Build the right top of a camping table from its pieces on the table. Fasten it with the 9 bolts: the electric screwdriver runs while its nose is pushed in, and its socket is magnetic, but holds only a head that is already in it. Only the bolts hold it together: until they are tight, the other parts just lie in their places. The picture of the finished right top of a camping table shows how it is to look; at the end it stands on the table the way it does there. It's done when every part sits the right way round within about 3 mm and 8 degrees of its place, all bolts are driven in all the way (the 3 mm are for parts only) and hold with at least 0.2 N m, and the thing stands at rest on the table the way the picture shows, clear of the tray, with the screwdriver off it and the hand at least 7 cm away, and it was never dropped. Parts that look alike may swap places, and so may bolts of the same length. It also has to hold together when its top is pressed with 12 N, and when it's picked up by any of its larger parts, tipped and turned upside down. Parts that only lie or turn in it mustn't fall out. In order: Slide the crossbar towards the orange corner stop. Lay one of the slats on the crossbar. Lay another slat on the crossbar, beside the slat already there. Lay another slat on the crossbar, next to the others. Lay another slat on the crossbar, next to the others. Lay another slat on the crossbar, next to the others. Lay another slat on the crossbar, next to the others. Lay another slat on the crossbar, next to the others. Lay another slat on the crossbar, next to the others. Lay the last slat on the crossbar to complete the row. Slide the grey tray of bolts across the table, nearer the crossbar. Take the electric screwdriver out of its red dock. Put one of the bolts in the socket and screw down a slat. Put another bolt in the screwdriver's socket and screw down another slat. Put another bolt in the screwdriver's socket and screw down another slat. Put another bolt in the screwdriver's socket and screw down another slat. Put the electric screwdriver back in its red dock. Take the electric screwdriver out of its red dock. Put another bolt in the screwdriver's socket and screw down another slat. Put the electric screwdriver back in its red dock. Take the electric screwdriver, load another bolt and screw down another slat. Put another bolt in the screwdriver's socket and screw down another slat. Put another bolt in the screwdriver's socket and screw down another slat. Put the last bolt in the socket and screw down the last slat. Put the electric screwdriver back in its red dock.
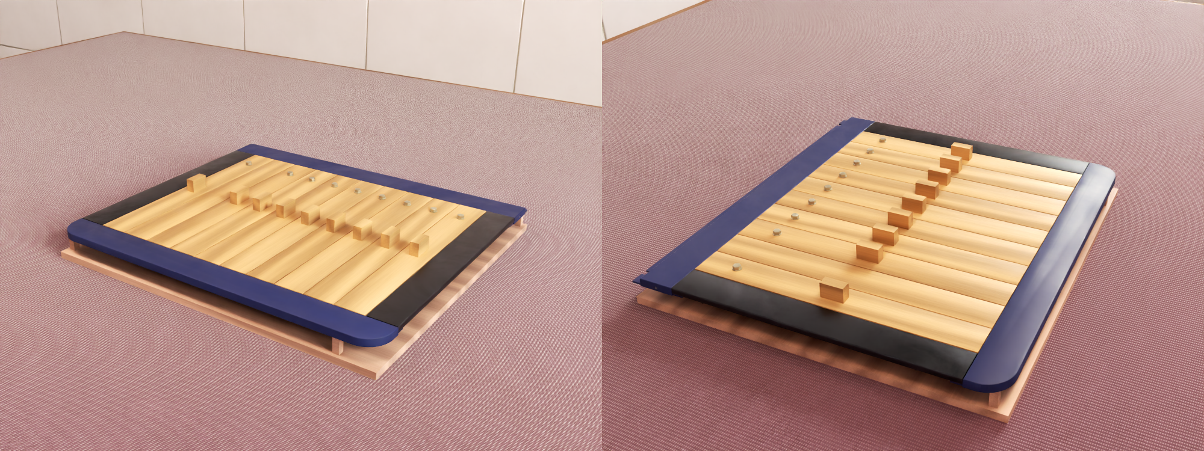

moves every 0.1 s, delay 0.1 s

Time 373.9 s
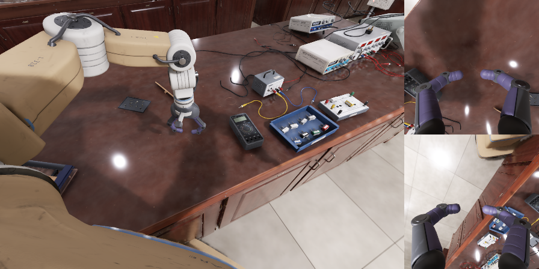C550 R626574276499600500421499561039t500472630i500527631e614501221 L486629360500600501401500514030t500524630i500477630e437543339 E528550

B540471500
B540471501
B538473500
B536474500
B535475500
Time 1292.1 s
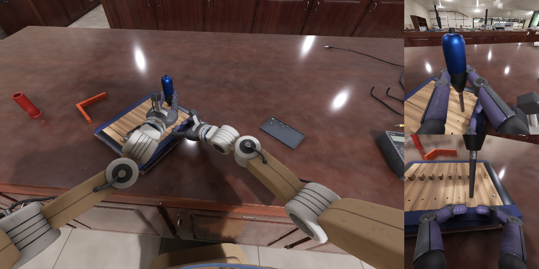C550 R478631370435540565570500571014t500485630i500515631e559604281 L477600373530507595596495471021t500491650i500454656e415598270 E492550

Lt501448453i499572483
Lt501447452i499573483
Lt501448453i499572483
L500503499499500500500t501447452i499573483
Lt501448453i499572483
Lt501447452i499573483
Lt501448453i499572483
Lt501447452i499573483
Lt501448453i499572483
Lt501447452i499573483
Lt501448453i499572483
Lt501447452i499573483
Lt501448453i499572483
Lt501447452i499573483
Lt501448453i499572483
Lt501447452i499573483
L500502498t501448453i499572483
L500501498t501447452i499573483
L500498498t501448453i499572483
L500495499t501447452i499573483
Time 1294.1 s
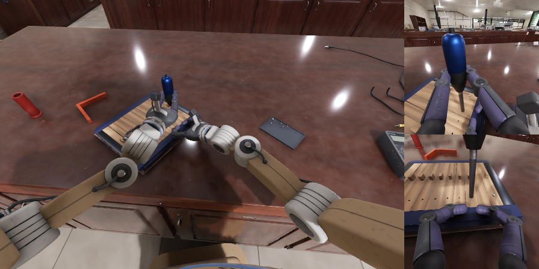C550 R478631370435540565570500571014t500485630i500515631e559604281 L477600373530508595595496470021t500491650i500454656e415598270 E492550

R500498499 L500492499t501448453i499572483
R500497498 L500490499t501447452i499573483
R500495498 L500488499t501448453i499572483
R501495498 L500492498t501447452i499573483
R501496499 Lt501448453i499572483
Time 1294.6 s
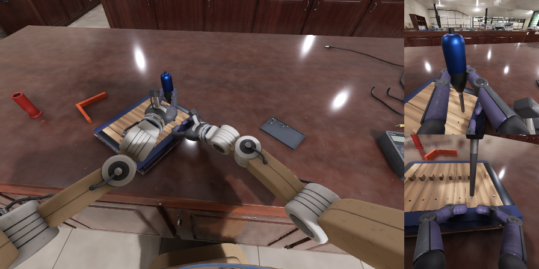C550 R478630369435540565570500571014t500485630i500515631e559604280 L477596373530508595595495471021t500491650i500454656e414597270 E492550

Lt501447452i499573483
Lt501448453i499572483
R500498499 Lt501447452i499573483
Lt501448453i499572483
Lt501447452i499572483
Lt501448453i499572483
Lt501447451i499573483
Lt501448453i499572483
Lt501447451i499573483
Lt501448453i499572483
Lt501447451i499573483
Lt501448453i499572483
Lt501447451i499573483
Lt501448453i499572483
Lt501447451i499573483
Lt501448453i499572483
Lt501447451i499573483
Lt501448453i499572483
Lt501447451i499573483
Lt501448453i499572483
Lt501447451i499573483
Lt501448453i499572483
Lt501447451i499573483
Lt501448453i499572483
Lt501447451i499573483
Lt501448453i499572483
Lt501447451i499573483
Lt501448453i499572483
Lt501447451i499573483
Lt501448453i499572483
Lt501447451i499572483
Lt501448453i499572483
Lt501447451i499573483
Lt501448453i499572483
Lt501447451i499573483
Lt501448453i499572483
Lt501447451i499572483
Lt501448453i499572483
Lt501447451i499573483
Lt501448452i499572483
Lt501447451i499572483
Lt501448452i499572483
Lt501447451i499573483
Lt501448452i499572483
Lt501447451i499573483
Lt501448452i499572483
Lt501447451i499573483
Lt501448452i499572483
Lt501447451i499573483
Lt501448452i499572483
Lt501447451i499573483
Lt501448452i499572483
Lt501447451i499573483
Lt501448452i499572483
Lt501447451i499573483
Lt501448452i499572483
Lt501447451i499573483
Lt501448452i499572483
Lt501447451i499573483
R501497499 L500497499t501448452i499572483
R501495498 L500495499t501447451i499573483
R503492497501499500500 L500491499t501448452i499572483
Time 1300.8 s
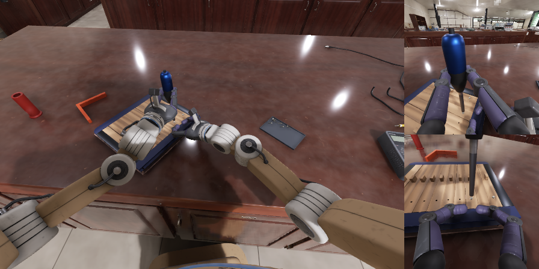C550 R478629369435540565570500571014t500485630i500515631e559604280 L477595373530508595595495471021t500491650i500454656e414597270 E492550

R506488496501498499500 L501487499t501447451i499573483
R513485494504496497500t500501500i500499500 L500482498501501501500t501448452i499572483
R521484492508492494500 L499479497501502501500t501447451i499573483
R530488493514487489500 L498477495500504500500t501448452i499572483e486490505
R538491495519481486500 L498475492500507500500t501447451i499572483
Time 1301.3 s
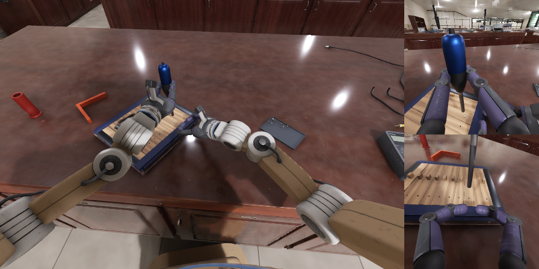C550 R485624367432539562564489576013t500485630i500514631e566605280 L476588372531508595595495469021t500491650i500454656e412596271 E492550

R544495496522477483500 L496474491501509501500t501448452i499572483
R546497496524476482500 L496476489501511502500t501447451i499573483
R545498497525475481500 L496480490501510501500t501448452i499572483
R546498497526473479500 L496483491500509501500t501447451i499572483
R549498497527471478500 L497487492500507501500t501448452i499572483
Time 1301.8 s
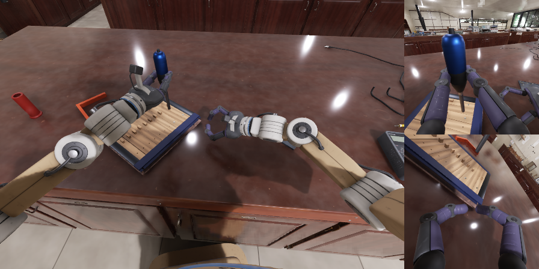C550 R507623365422540549520442579012t500486630i500514631e589598284 L475578368546508588589497454021t500491650i500454656e401590272 E492550

R549498498527471477500 L498490495t501447451i499572482
R550498498527470477500 L499493496501503500500t501448452i499572483
R549498497527469476500 L499496498t501447451i499572483
R547498496526469476500 Lt501448452i499572483
R547497497525469475500 Lt501447451i499572483
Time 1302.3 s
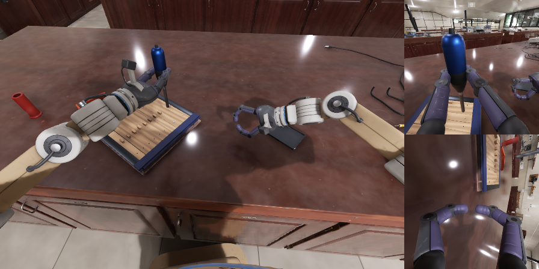C550 R532623363421554529457417536012t500486630i500514631e606580291 L474575366551508586586497449021t500491650i500454656e397587272 E492550

R548496497524469474500 Lt501448452i499572483
R547497497522469474500 Lt501447451i499572482
R546497497520468475500 Lt501448452i499572483
R547497497518468474500 Lt501447451i499572483
R544497496515471475500 Lt501448452i499572482
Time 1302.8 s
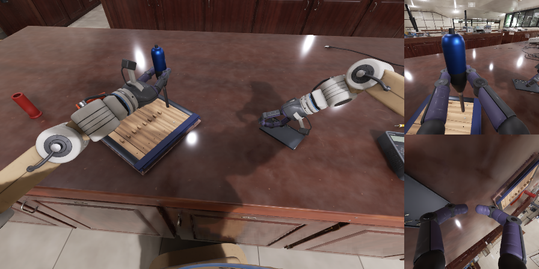C550 R559623361441580514422449465012t500486630i500514631e611559298 L474575366551508586586497449021t500491650i500454656e397587272 E492550

R543497496512472476500e495470511 Lt501447451i499572483
R542497496510472476500e492467512 Lt501448452i499572483
R544497497508472476500 Lt501447451i499572483
R544498496505472476500e486471512 Lt501448452i499572483
R544499496502472476500 Lt501447451i499572482
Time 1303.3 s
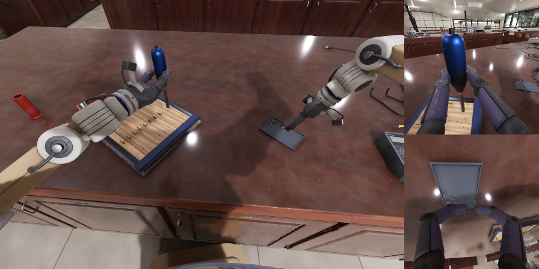C550 R580624360469595508435484426012t500486630i500514631e610548301 L474576366551508585586497449021t500491650i500454656e397587272 E492550

R541496498500475478500e479479514 Lt501448452i499572483
R534496498499479481500 Lt501447451i499572483e500496503
R527497498498484486500 Lt501448452i499572483
R517496499499489490500 Lt501447451i499572483
R509499498499494494500 Lt501448452i499572482
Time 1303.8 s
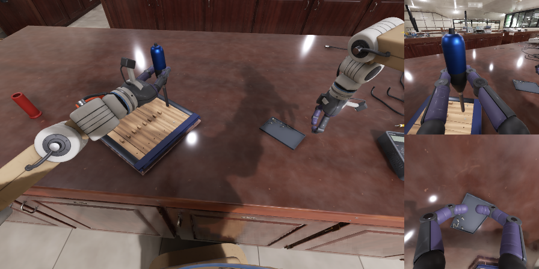C550 R599623359497600500465499406012t500486630i500514631e603537306 L474574366551508586586497449021t500491650i500454656e396586272 E492550

Lt501447451i499572483
Lt501448452i499572483
Lt501447451i499572483
Lt501448452i499572483
Lt501447451i499572482
Lt501448452i499572483 B500500501
Lt501447451i499572483 B500500510
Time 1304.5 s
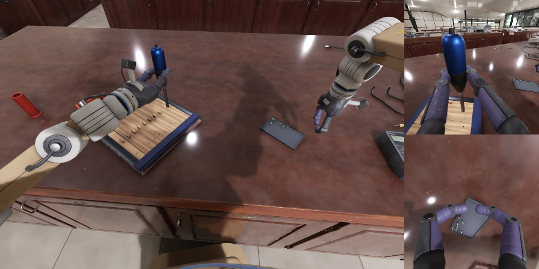C550 R600622359501600499469500405012t500486630i500514631e601537307 L474574366551508586586497449021t500491650i500454656e396587272 E492550

Lt501448452i499572483 B501500526
Lt501447451i499572483 B501500544
Lt501448452i499572482 B501499554
Lt501447451i499572483 B501499556
Lt501448452i499572483 B501500550
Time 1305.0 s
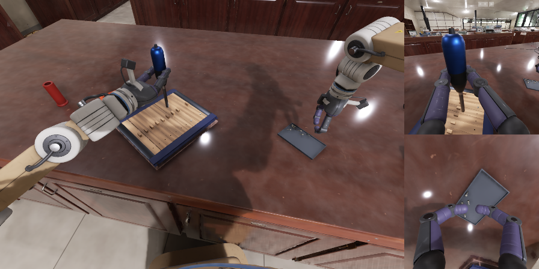C550 R600622359501600499469500405012t500486630i500514631e602537305 L474575366551508586586497449021t500491650i500454656e397586274 E492550

Lt501447451i499572482 B501500535
Lt501448452i499572483 B500500517
Lt501447451i499572483
Lt501448452i499572483
Lt501447451i499572483
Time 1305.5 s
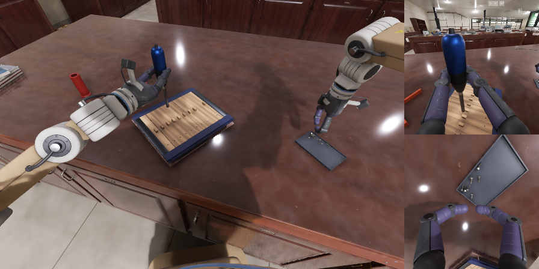C550 R600622359501600499469500405012t500486630i500514631e601537307 L474574366551508585586497449021t500491650i500454656e396587272 E492550

Lt501448452i499572482
Lt501447451i499572483
Lt501448452i499572483
Lt501447451i499572483
Lt501448452i499572483
Lt501447451i499572482
Lt501448452i499572483
Lt501447451i499572483
Lt501448452i499572483
Lt501447451i499572483
R499500498 Lt501448452i499572482
R499503497 Lt501447451i499572483
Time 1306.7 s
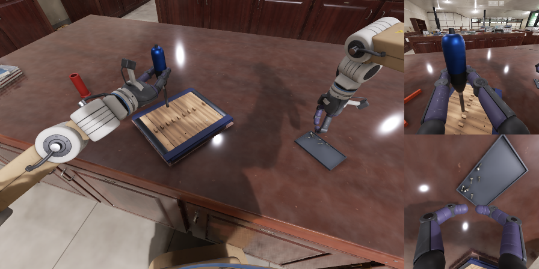C550 R600622359501600499469500405012t500486630i500514631e601537307 L474574366551508586586497449021t500491650i500454656e396587272 E492550

R499506497 Lt501448452i499572483
R500509497 Lt501447451i499572483
R499513497 Lt501448452i499572483
R499516497 Lt501447451i499572482
R499515497 Lt501448452i499572483
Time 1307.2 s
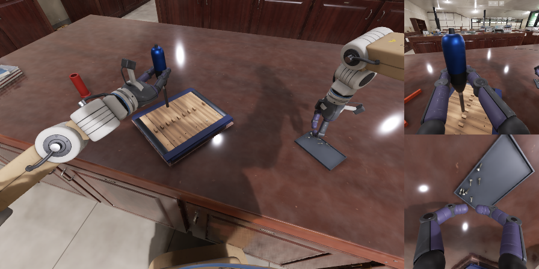C550 R600629358501600499469499405012t500486630i500514631e600541307 L474574366551508586586497449021t500491650i500454656e396587272 E492550

R499513497 Lt501447451i499572483
R500508497 Lt501448452i499572483
R500504498 Lt501447451i499572483
Lt501448452i499572482
R499499498 Lt501447451i499572483
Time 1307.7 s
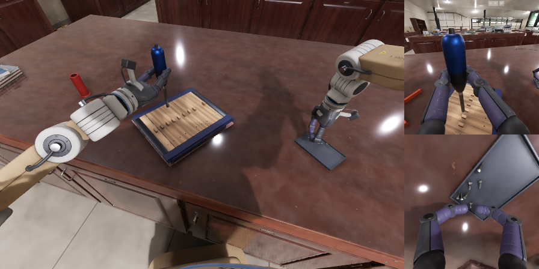C550 R601634358501600499469500405012t500486630i500514631e600544307 L474574366551508586586497449021t500491650i500454656e396587272 E492550

Lt501448452i499572482
Lt501447451i499572483
Lt501448452i499572482
Lt501447451i499572483
Lt501448452i499572482
Lt501447451i499572483
Lt501448452i499572482
Lt501447451i499572483
Lt501448452i499572482
Lt501447451i499572483
Lt501448452i499572482
Lt501447451i499572483
Lt501448452i499572482
Lt501447451i499572483
Lt501448452i499572482
Lt501447451i499572483
Lt501448452i499572482
Lt501447451i499572483
Lt501448452i499572482
Lt501447451i499572483
Lt501448452i499572482
Lt501447451i499572483
Lt501448452i499572482
Lt501447451i499572483
Lt501448452i499572482
Lt501447451i499572483
R499499498500501500500 Lt501448452i499572482
R499501498 Lt501447451i499572483
R499504498500501500500 Lt501448452i499572482
R499506498 Lt501447451i499572483
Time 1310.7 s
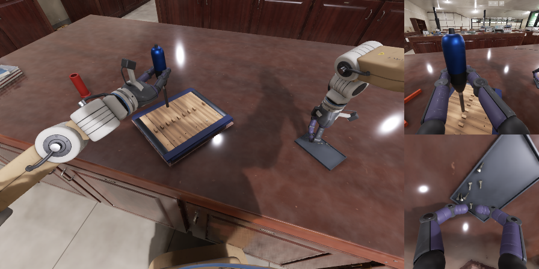C550 R601635358501600499467499405012t500486630i500514631e599545308 L474574366551508586586497449021t500491650i500454656e396587272 E492550

R499504499500501500500 Lt501448452i499572482
R499501499 Lt501447451i499572483
R499499498 Lt501448452i499572482
Lt501447451i499572483
Lt501448452i499572482
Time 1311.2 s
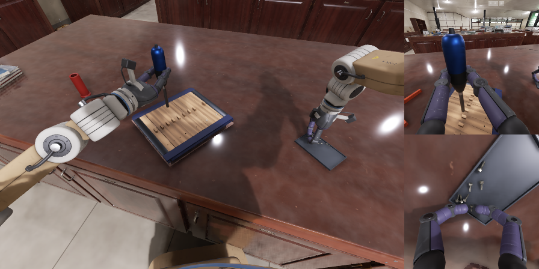C550 R601637359501600499467499406012t500486630i500514631e598546308 L474574366551508586586497449021t500491650i500454656e396587272 E492550

Rt500503500i500497500 Lt501447451i499572483
Rt500505500i500495500 Lt501448452i499572482
Ri500495500 Lt501447451i499572483
Rt500504500i500495500 Lt501448452i499572482
Rt500504500i500495500 Lt501447451i499572483
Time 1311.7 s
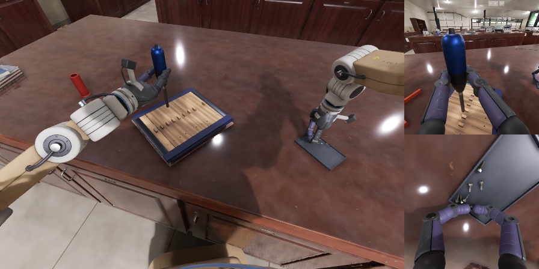C550 R601637359501600499467499406003t500490630i500510631e598546308 L474574366551508586586497449021t500491650i500454656e396587272 E492550

Rt500504500i500495500 Lt501448452i499572482
Rt500500498i500497498 Lt501447451i499572483
Rt500501498i500496497 Lt501448452i499572482
Lt501447451i499572483
Rt500502499 Lt501448452i499572482
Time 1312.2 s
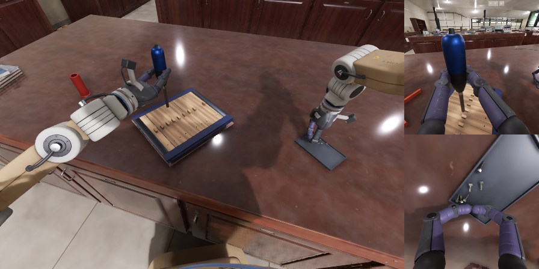C550 R601637359501600499467499406000t500491630i500507630e598546308 L474575366551508586586497449021t500491650i500454656e396587272 E492550

Ri500498499 Lt501447451i499572483
Lt501448452i499572482
Lt501447451i499572483
Lt501448452i499572482
Lt501447451i499572483
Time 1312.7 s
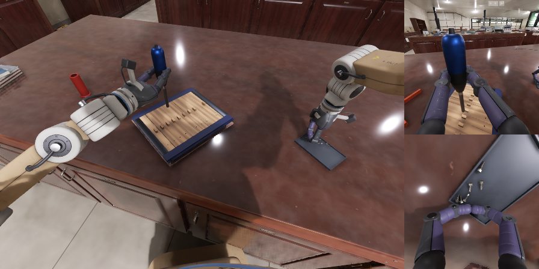C550 R601637359501600499467499406000t500492629i500506629e598546308 L474574366551508586586497449021t500491650i500454656e396587272 E492550

R498499496 Lt501448452i499572482
R498499494 Lt501447451i499572483
R497499491i500498500 Lt501448452i499572482
R497499489 Lt501447451i499572483
R497499488 Lt501448452i499572482
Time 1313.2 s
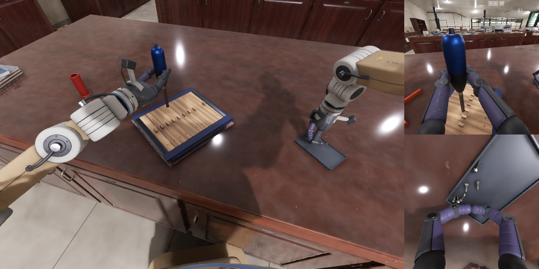C550 R600637357501600499467499406000t500492629i500506629e600546307 L474574366551508585586497449021t500491650i500454656e396587272 E492550

R496500489 Lt501447451i499572483
R497500492 Lt501448452i499572482
R498499494 Lt501447451i499572483
Rt500499500i500501500 Lt501448452i499572482
Rt500496500i500506501 Lt501447451i499572483
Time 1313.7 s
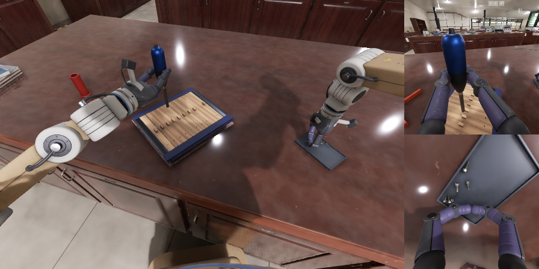C550 R599637353501600499467499406000t500492629i500505629e605545305 L474575366551508586586497449021t500491650i500454656e396587272 E492550

Rt500493501i500509502 Lt501448452i499572482
Ri500509502 Lt501447451i499572483
Lt501448452i499572482
Lt501447451i499572483
Lt501448452i499572482
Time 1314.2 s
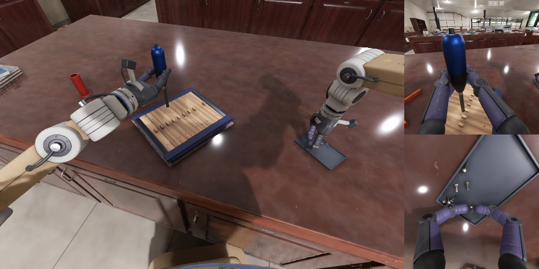C550 R599637353501600499467499406014t500485630i500515631e605545304 L474574366551508586586497449021t500491650i500454656e396587272 E492550

Lt501447451i499572483
Lt501448452i499572482
Lt501447451i499572483
R499496499 Lt501448452i499572482
R498494499 Lt501447451i499572483
R497493499 Lt501448452i499572482
R496493499 Lt501447451i499572483
Lt501448452i499572482
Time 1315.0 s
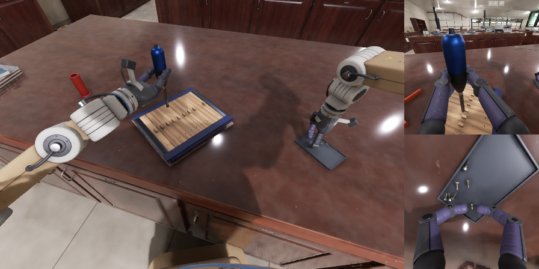C550 R598636354501600499467499406014t500485630i500515631e605544305 L474574366551508586586497449021t500491650i500454656e396587272 E492550

Lt501447451i499572483
R499498498 Lt501448452i499572482
Lt501447451i499572483
Lt501448452i499572482
Lt501447451i499572483
Lt501448452i499572482
Lt501447451i499572483
Lt501448452i499572482
Lt501447451i499572483
Lt501448452i499572482
Lt501447451i499572483
Lt501448452i499572482
Lt501447451i499572483
Lt501448452i499572482
Lt501447451i499572483
Lt501448452i499572482
Lt501447451i499572483
Lt501448452i499572482
Lt501447451i499572483
Lt501448452i499572482
Lt501447451i499572483
Lt501448452i499572482
Lt501447451i499572483
R499498498500498500500 Lt501448452i499572482
R499499498500495500500 Lt501447451i499572483
R499500498501493500500 Lt501448452i499572482
R499501499501493500500 Lt501447451i499572483
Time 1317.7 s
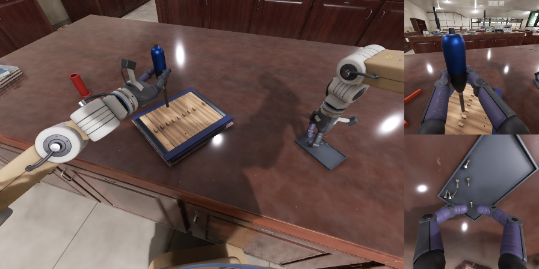C550 R598635354501600499470499405014t500485630i500515631e605544305 L474574366551508586586497449021t500491650i500454656e396587272 E492550

R500502498500494500500 Lt501448452i499572482
R500502498 Lt501447451i499572483
R499502498 Lt501448452i499572482
R499501499 Lt501447451i499572483
R499500499 Lt501448452i499572482
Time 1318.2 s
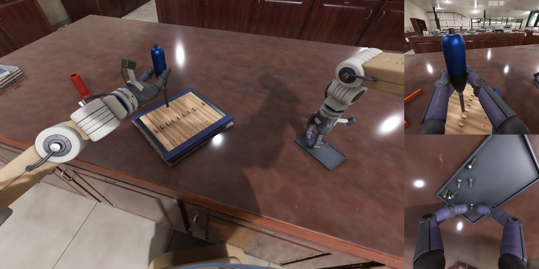C550 R598638354501600499477499403014t500485630i500515631e604545305 L474574366551508586586497449021t500491650i500454656e396587272 E492550

R499500498 Lt501447451i499572483
R499500498 Lt501448452i499572482
R499500498 Lt501447451i499572483
R499500498 Lt501448452i499572482
R499500498 Lt501447451i499572483
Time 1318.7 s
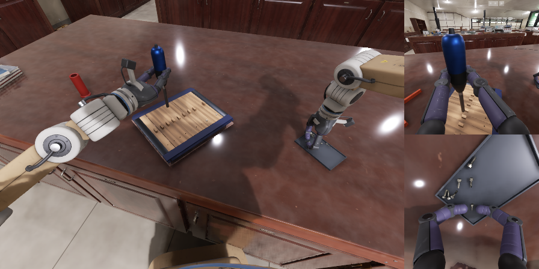C550 R598638354501600499477499403014t500485630i500515630e604545305 L474574366551508586586497449021t500491650i500454656e396587272 E492550

R499498498 Lt501448452i499572482
Lt501447451i499572483
Lt501448452i499572482
Lt501447451i499572483
Lt501448452i499572482
Lt501447451i499572483
Rt500499500 Lt501448452i499572482
Lt501447451i499572483
Lt501448452i499572482
Lt501447451i499572483
R500499498 Lt501448452i499572482
R500502498 Lt502447451i499572483
R499504498t500501500i500498500 Lt501448452i499572482
R499506498t500505498i500492497 Lt502447451i499572483
Rt500509496i500487494 Lt501448452i499572482
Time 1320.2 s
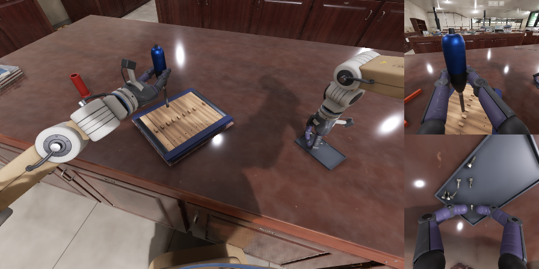C550 R598639354501600500477500403011t500485628i500513629e604546306 L474574366551508586586497449021t500491650i500454656e397587272 E492550

Rt500509496i500487493 Lt502447451i499572483
Rt500509497i500490495 Lt502448452i499572482
Rt500505500i500493498 Lt502447451i499572483
R499504497t500505500i500492497 Lt502448452i499572482
Ri500491495 Lt502447451i499572483
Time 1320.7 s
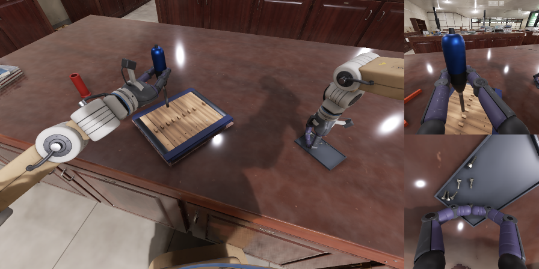C550 R598639354501600500477500403000t500492626i500506626e604546305 L474574366551508586586497449021t500491650i500454656e397587272 E492550

R499505497t500505499 Lt502448452i499572482
Lt502447451i499572483
Lt502448452i499572482
Lt502447451i499572483
R499506497 Lt502448452i499572483
Lt502447451i499572483
R499505497i500491496 Lt502448452i499572482
Lt502447451i499572483
Lt502448452i499572482
Lt502447451i499572483
Lt502448453i499572483
Re497514500 Lt502447451i499572483
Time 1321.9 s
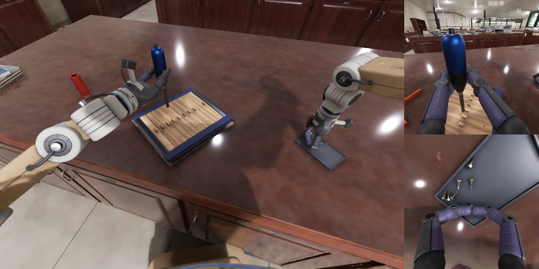C550 R598640354501600500477500403000t500492626i500506626e604546306 L474575367551508586586497449021t500491650i500454656e397587273 E492550

Rt500509496i500485491 Lt502448453i499572482
R499504497t500511494i500482488 Lt502447451i499572483
R499503497t500512494i500481488 Lt502448452i499572483
R499502497t500510496i500484491 Lt502447451i499572483
R499501497t500508498i500487494 Lt502448452i499572483
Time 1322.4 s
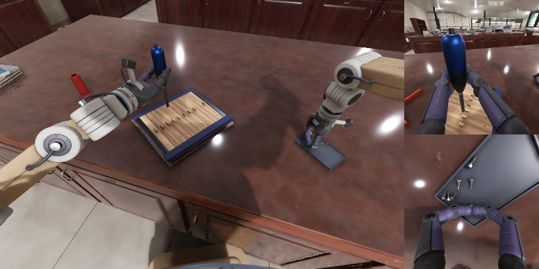C550 R598639354501600499477500403000t500492626i500506627e604548305 L474574366551508586586497449021t500491650i500454656e397586272 E492550

R499500497t500505499i500491496 Lt502447451i499572483
R499500497t500503500i500494498 Lt502448452i499572482
Rt500501501i500497499 Lt502447451i499572483
R499500498t500500501i500499500 Lt502448453i499572483
Rt500501500i500498499 Lt502447451i499572483
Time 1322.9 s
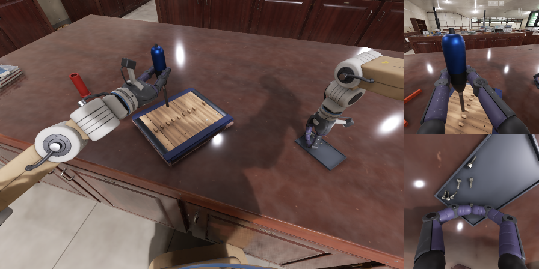C550 R598639354501600499477499403000t500492628i500506628e604548305 L474574366551508586586497449021t500491650i500454656e397586272 E492550

R499500498t500502500i500497499 Lt502448453i499572483
Rt500503499i500495498 Lt502447451i499572482
R499499498t500504499i500494498 Lt502448452i499572483
Ri500493497 Lt502447451i499572483
Rt500505498i500492496 Lt502448452i499572483
R499499498t500506497i500491495 Lt502447451i499572483
Rt500507497 Lt502448452i499572483
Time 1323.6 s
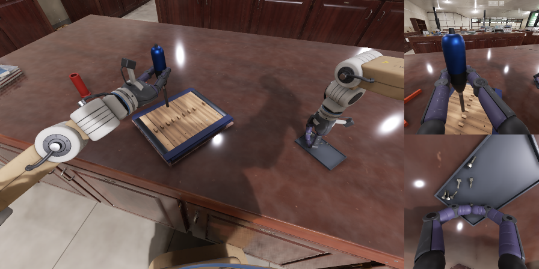C550 R598639354501600499477499403000t500492628i500506628e604548305 L474574366551508586586497449021t500491650i500454656e396586272 E492550

Ri500490494 Lt502447451i498572483
R499499498t500507496i500489493 Lt502448453i499572482
Ri500488493 Lt502447451i498572483
Rt500508495i500487492 Lt502448453i498572483
R499498498 Lt502447451i498572483
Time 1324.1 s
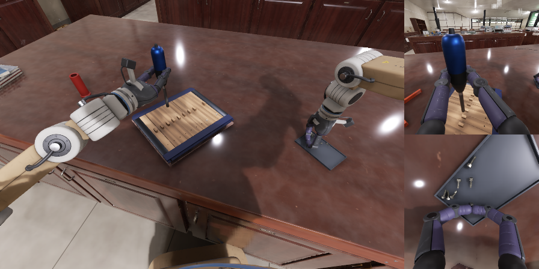C550 R598639354501600499477499403000t500493628i500506629e604548305 L474574366551508586586497449021t500491650i500454656e396586272 E492550

Rt500509494i500486491 Lt502448453i498572483
Lt502447451i498572482
Rt500510494i500485490 Lt502448453i498572483
Lt502447451i498572483
Ri500484489 Lt502448453i498572483
